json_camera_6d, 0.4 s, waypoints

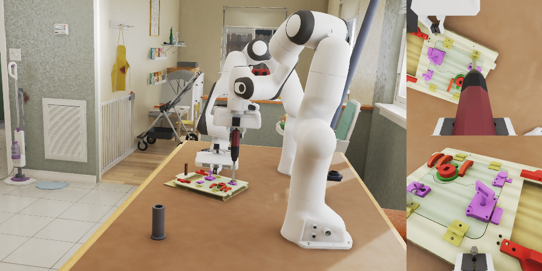R 54 164 1833, -16 66 -73, -99 -8 15, 2. L 138 -4 1699, -5 97 22, 99 8 -15, 34. Camera 590, 4 -98 -22
{"right": {"position": [0.054, 0.164, 1.833], "rotation": [-0.041, -0.744, -0.667, -0.986, -0.077, 0.147], "gripper": 0.002}, "left": {"position": [0.138, -0.004, 1.699], "rotation": [0.162, -0.210, 0.964, 0.986, 0.081, -0.148], "gripper": 0.034}}

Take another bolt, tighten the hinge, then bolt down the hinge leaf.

{"right": {"position": [0.054, 0.167, 1.833], "rotation": [-0.043, -0.742, -0.669, -0.986, -0.077, 0.149], "gripper": 0.000}, "left": {"position": [0.139, -0.001, 1.698], "rotation": [0.161, -0.208, 0.965, 0.986, 0.079, -0.148], "gripper": 0.000}}
